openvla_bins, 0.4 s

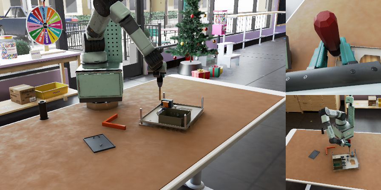R 91 -112 1552, 19 28 94, 98 4 -21, 31. Camera 572, -2 -95 -30

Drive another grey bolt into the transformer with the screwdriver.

124 120 128 119 122 121 0
